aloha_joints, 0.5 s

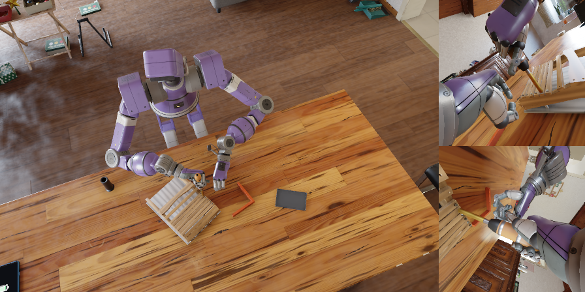R joints 54 37 -39 121 43 -42 -73, 542 -31 963, 92 15 -36, -18 98 -6, 0, tips 66 96 78, 21 32 75, 5 28 62, -11 28 52. L joints 58 45 -60 122 4 -46 51, 499 41 866, 39 -22 -89, -77 45 -45, 2, tips 18 -34 106, 18 -60 108, 7 -43 74, -10 -40 66. Torso joints 419. Base. Camera 1224 -98 2397, -52 12 -84, 34 94 -7
[1.017, 0.782, -1.052, 2.127, 0.073, -0.796, 0.890, 0.02, 0.018, -0.034, 0.106, 0.018, -0.060, 0.108, 0.007, -0.043, 0.074, -0.010, -0.040, 0.066, 0.946, 0.649, -0.677, 2.118, 0.754, -0.730, -1.278, 0.00, 0.066, 0.096, 0.078, 0.021, 0.032, 0.075, 0.005, 0.028, 0.062, -0.011, 0.028, 0.052, 0.419, 0.000, 0.000, 0.000]

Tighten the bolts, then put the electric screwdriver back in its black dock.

[1.018, 0.781, -1.052, 2.127, 0.073, -0.795, 0.890, 0.02, 0.018, -0.034, 0.106, 0.018, -0.059, 0.108, 0.006, -0.043, 0.074, -0.010, -0.040, 0.065, 0.944, 0.651, -0.682, 2.100, 0.771, -0.715, -1.286, 0.00, 0.064, 0.095, 0.080, 0.021, 0.031, 0.069, 0.006, 0.030, 0.059, -0.011, 0.030, 0.050, 0.419, 0.000, 0.000, 0.000]
